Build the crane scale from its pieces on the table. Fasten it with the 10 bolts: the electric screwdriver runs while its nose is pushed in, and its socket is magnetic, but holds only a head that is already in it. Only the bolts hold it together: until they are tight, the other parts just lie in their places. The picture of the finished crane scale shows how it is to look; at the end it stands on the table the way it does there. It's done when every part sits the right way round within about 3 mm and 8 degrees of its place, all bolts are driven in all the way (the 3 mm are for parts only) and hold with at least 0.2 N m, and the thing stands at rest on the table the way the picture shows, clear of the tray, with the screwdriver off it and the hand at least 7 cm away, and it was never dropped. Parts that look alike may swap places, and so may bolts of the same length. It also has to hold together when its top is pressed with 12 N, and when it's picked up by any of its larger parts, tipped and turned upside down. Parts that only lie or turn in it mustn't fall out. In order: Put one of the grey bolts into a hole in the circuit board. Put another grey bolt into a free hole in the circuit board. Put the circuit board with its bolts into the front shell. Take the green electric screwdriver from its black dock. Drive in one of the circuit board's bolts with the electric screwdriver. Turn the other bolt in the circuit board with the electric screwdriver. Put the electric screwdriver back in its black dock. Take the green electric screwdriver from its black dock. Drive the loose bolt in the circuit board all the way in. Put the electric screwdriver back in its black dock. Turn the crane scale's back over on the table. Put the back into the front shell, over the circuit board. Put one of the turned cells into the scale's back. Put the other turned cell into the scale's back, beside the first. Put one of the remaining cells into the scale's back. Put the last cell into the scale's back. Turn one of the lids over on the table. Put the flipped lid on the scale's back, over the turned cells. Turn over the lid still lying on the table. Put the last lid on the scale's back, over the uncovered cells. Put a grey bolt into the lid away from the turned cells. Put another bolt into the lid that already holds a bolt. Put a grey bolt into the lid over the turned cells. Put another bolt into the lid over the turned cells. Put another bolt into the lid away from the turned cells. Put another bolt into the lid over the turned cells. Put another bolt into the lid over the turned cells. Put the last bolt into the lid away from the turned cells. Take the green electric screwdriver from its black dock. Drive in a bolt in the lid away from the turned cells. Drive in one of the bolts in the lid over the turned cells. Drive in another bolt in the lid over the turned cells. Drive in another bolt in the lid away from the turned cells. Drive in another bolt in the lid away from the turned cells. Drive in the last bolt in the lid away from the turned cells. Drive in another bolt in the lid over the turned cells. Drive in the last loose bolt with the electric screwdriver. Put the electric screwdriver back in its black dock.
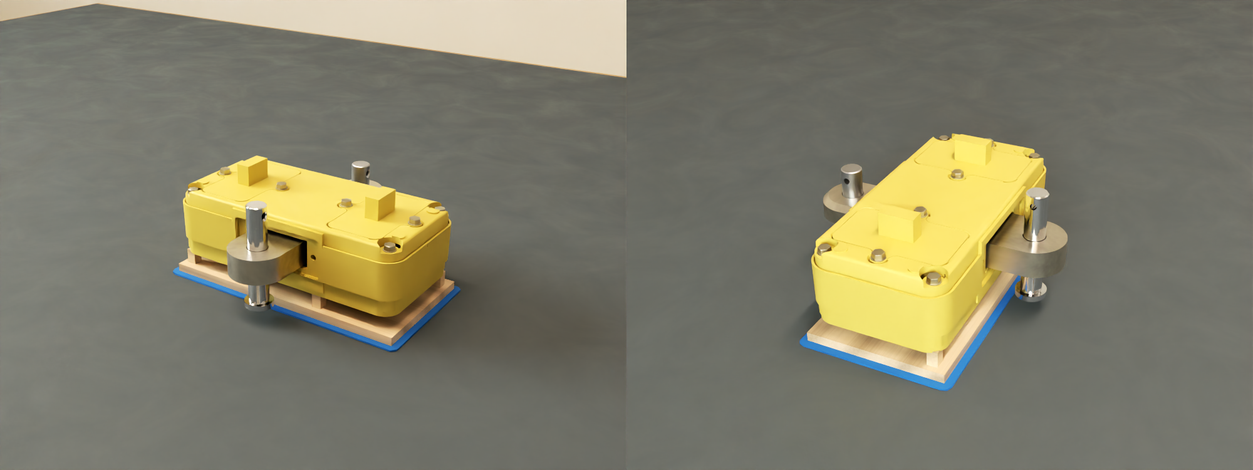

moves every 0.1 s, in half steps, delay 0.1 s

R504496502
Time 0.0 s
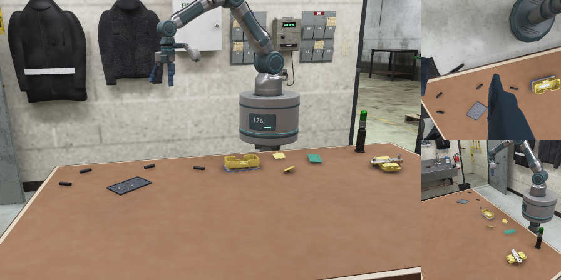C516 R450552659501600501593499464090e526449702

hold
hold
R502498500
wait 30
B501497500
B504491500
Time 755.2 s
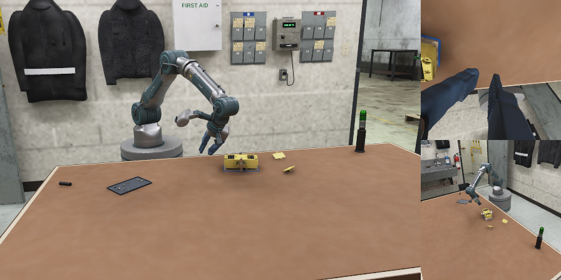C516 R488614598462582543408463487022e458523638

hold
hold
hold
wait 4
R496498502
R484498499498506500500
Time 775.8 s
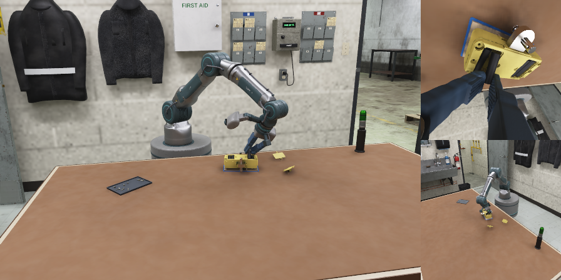C516 R536620611462581545408464486011e504527646

R500500504
R498502504
R498502504
R498502502
R500502502
R500502502
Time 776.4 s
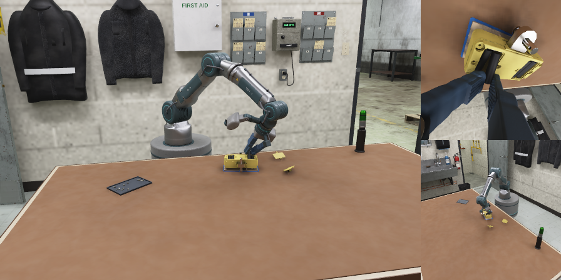C516 R536621611462581545408464486011e504527646

R500502502
R500504502
hold
R500498502
hold
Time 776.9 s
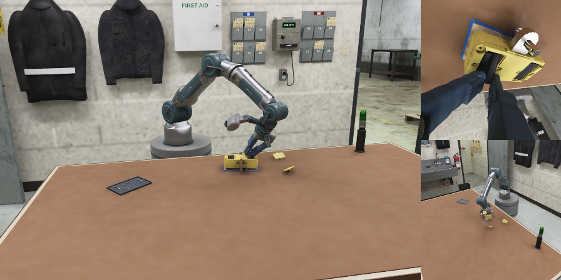C516 R536622611462581545408464486011e504527646

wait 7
R498498500
R498496498
R498496496
R498496498
R498498498
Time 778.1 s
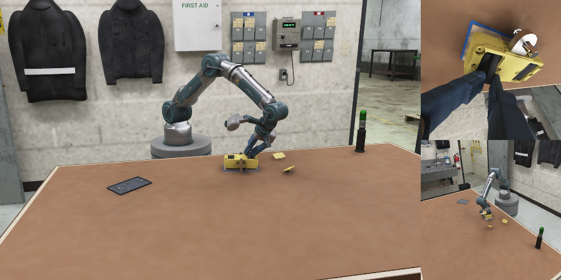C516 R536622610462581545408464486011e504528645

R500498502
hold
hold
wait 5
R498496502500500498514
R498496502500500498511
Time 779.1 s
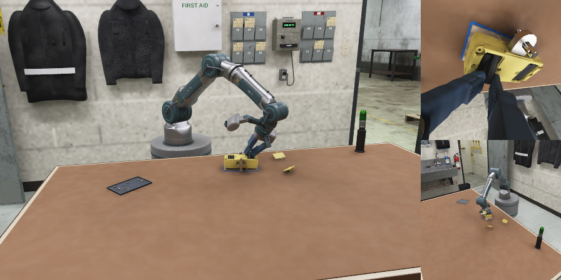C516 R536622610462581545408464486011e504528645

hold
hold
hold
R500502504
hold
R500498504
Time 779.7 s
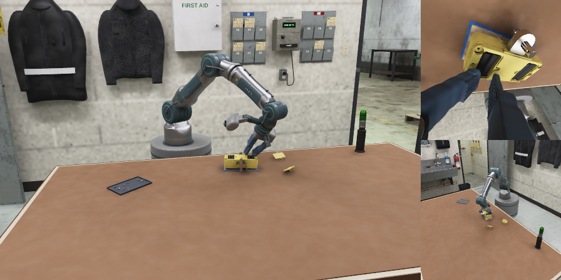C516 R536621610463581545407465486019e504527645

R500492504
R502478504
R502464504
R504462504
R504470504
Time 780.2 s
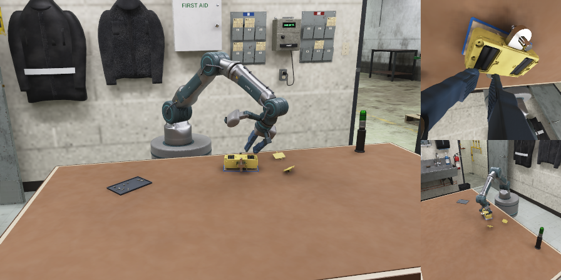C516 R537617610462581545407465486022e503526646

hold
R500494502
hold
hold
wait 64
B496504500
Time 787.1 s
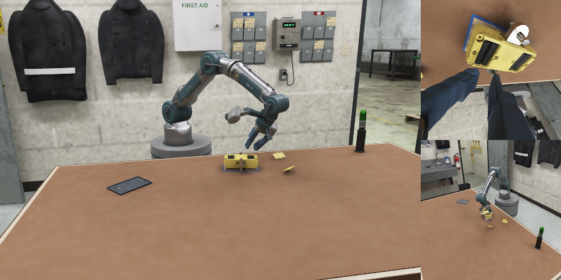C516 R537614611462581545408465486022e503525647

B489511500
B480520500
B472527501
B465534501
R500496504 B460540501
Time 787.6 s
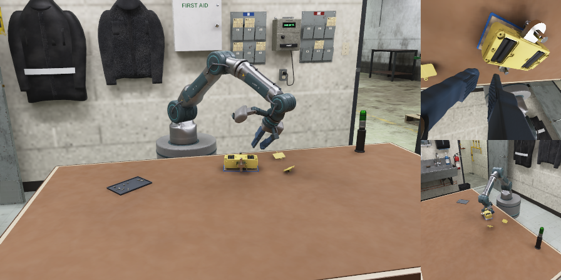C516 R547614615462581545407465486022e513525651

B456544500
B452547500
B451548501
B451548501
B453546501
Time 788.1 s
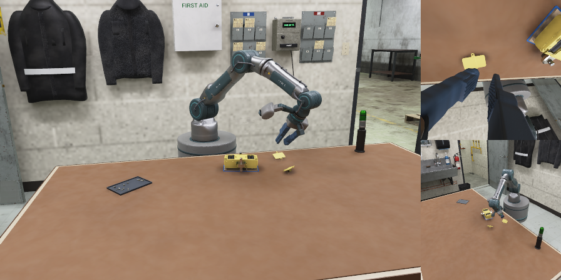C516 R577614629462581545408464486022e542525665

B456543501
B460539501
B466533500
B474526500
B482518500
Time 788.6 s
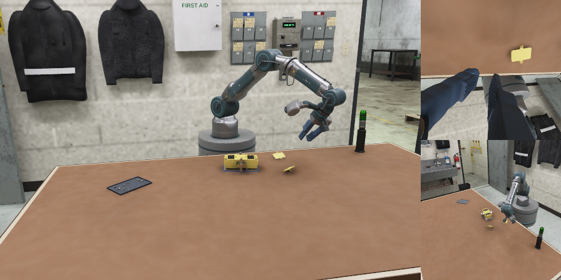C516 R605614642462581545408464486022e570525678

B490510501
hold
hold
hold
hold
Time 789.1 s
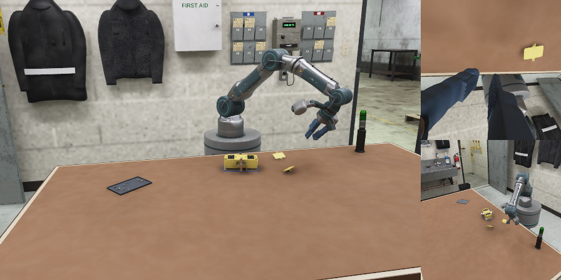C516 R612614645462581545408465486022e577525681

hold
hold
hold
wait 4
R498498500498504500500
R494498494494512502500
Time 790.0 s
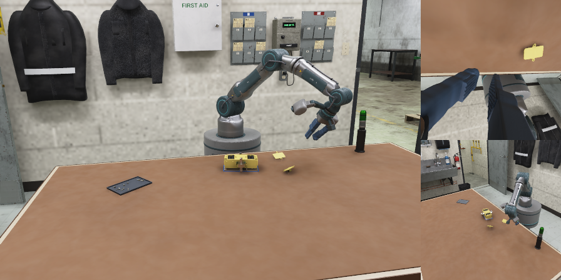C516 R612614645462581545408465486022e577525681

R487498481486524505510
R480498467478540509500
R474500453469554510518
R471502442465566512500
R471504438465570514510
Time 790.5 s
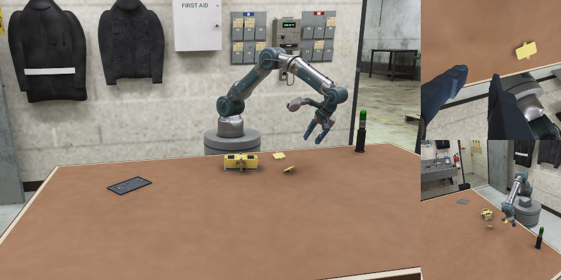C516 R608615638469586541410459517039e572523679

R471506436465572512500
R471504436467572512508
R469502436469572510500
R471502436472572509507
R471500438472572507500
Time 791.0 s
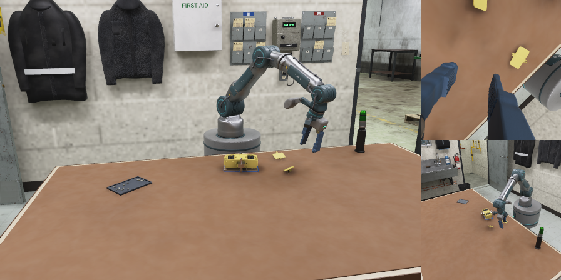C516 R601616621482594530448465578056e564521676

R471500440472574505507
R469502444474574503500
R469504444476574503500
R473502441478576501500
R475500441478572499500
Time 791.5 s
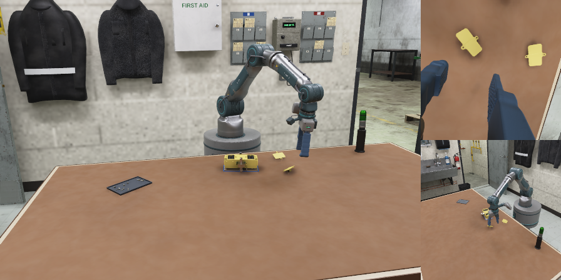C516 R593618605493599516512485598069e557519674

R475500447480566497500
R478500459484554497500
R483498471488538497500
R489498483492522500500
hold
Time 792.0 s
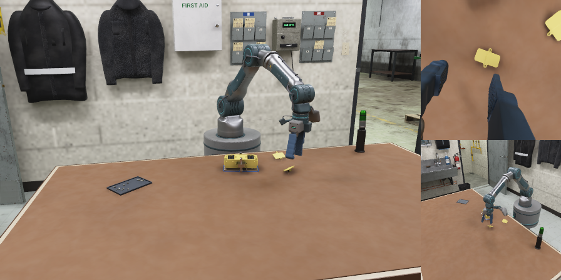C516 R588619592499600503561498579069e553519672

R498498500498502500500
R500496502
hold
hold
hold
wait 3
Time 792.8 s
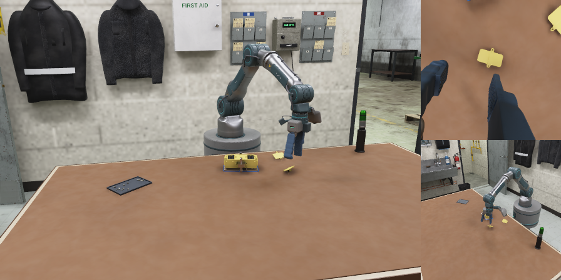C516 R587619591499600501565500576069e553519672

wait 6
R498498504
R495506510506500502500
R493516518512500509500
R490532530521500515500
R490542540529498520500
R490546540529498520500
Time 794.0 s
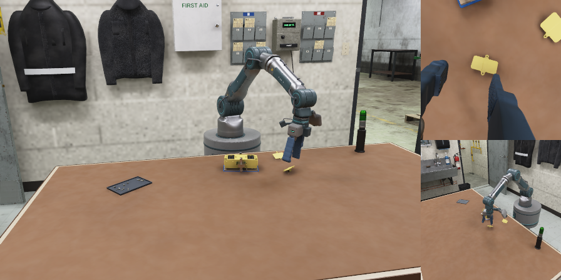C516 R586624595492599512565496576069e555522669

R492542534523500517500
R495536522515500511500
R495532510508500504493
R496522502
R496512500500500500500
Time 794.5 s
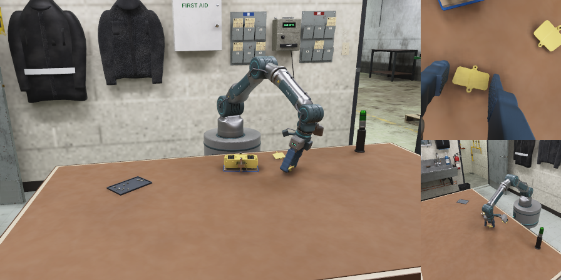C516 R584634601481595527565491576061e560533662

R496506500
hold
hold
R498496502500500500490
hold
hold
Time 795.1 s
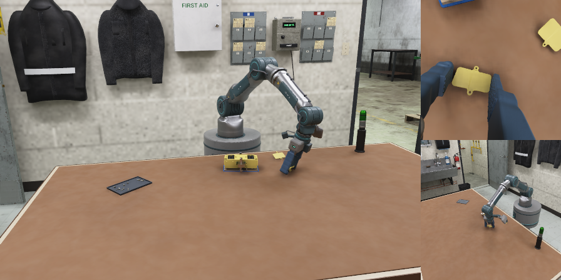C516 R584636600481594527565491576062e560534661

hold
hold
R500496502500500500493
hold
R498498502500500500504
R498498502
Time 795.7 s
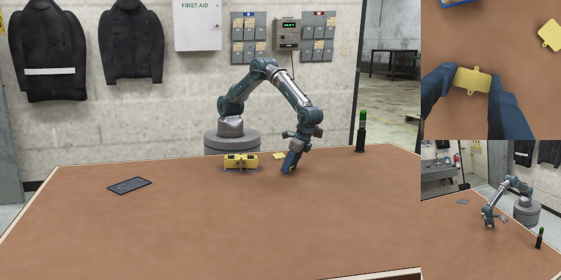C516 R584636600481594527565491576057e560534661

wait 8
R500496502498500498500
R498494504492500492500
R496492504483500481500
R496490506472500465500
R498486506462500452500
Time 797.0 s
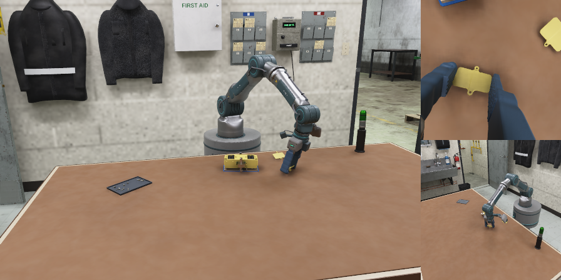C516 R584636600487597522564491576057e557529664

R498486508457500444500
R496486508455500444500
R492488506460502452500
R492492504468502462500
R494494504474500469500
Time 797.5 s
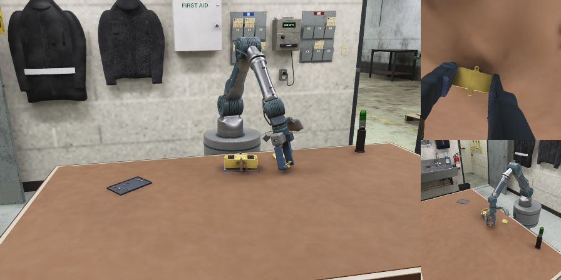C516 R583633602531594487560491580057e542510679

R494494506476500469500
R492492510476500469500
R490490509476500469500
R488486509475500471500
R485484511475500471500
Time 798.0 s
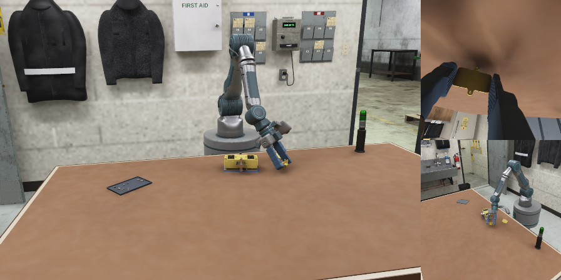C516 R581632603556577468558492581057e535507681

R485484511477502475500
R490486507481502479500
R500490502487500485500
R512494493
R521498487
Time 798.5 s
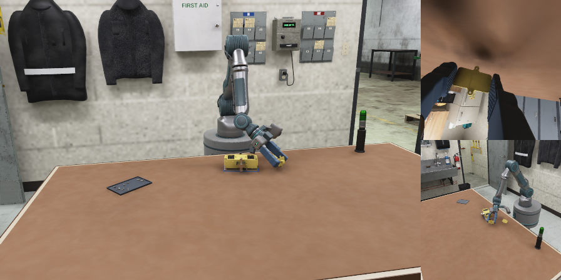C516 R579630605568558456557495582057e530509678

R525498483500500498500
R523496481
R521496483
R523496483
R525498483
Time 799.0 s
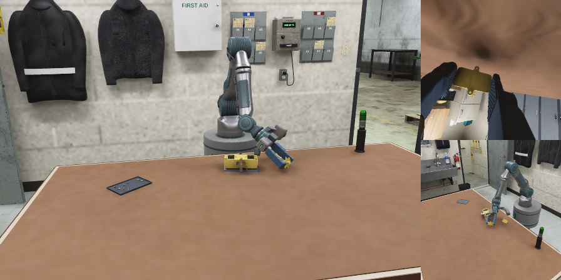C516 R585629600570556455557494582057e533511676

R525498483
R525498483
R525498481
R523496481
R521496481498500500500
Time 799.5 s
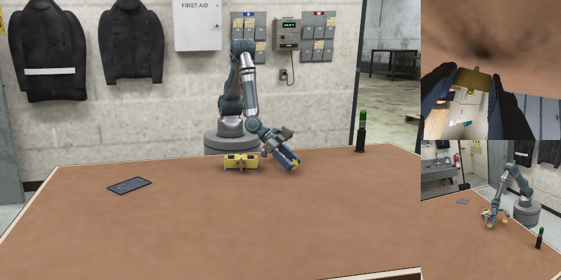C516 R592630595570556455557494582057e537513674

R521496483
R519498481
R519496483
R517498485
R514502491
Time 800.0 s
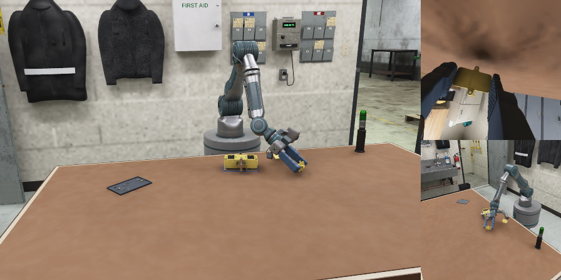C516 R597630589570556455557495582057e540515671

R506510498
R496514508496500496500
R487512513498500498500
R481510513504500506500
R483510515515500517500
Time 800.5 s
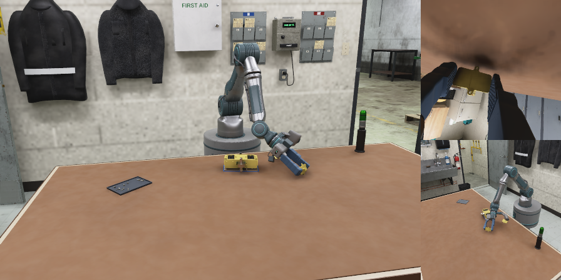C516 R598633589571554454557495582057e540518669

R487512515523500525500
R491510514528500531500
R493506512528500533500
R494504508526500533500
R496504506524500531500
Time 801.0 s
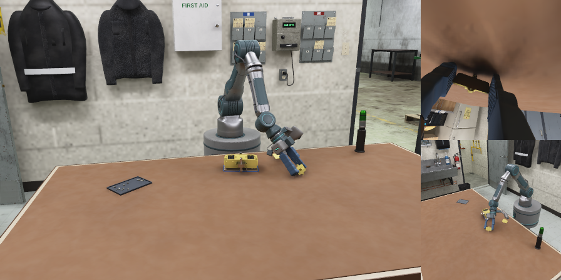C516 R595635592557575467558492581057e542514674

R494504506524500531500
R494506506528500533500
R492508508532500540500
R492508508536500544500
R490506505532500540500
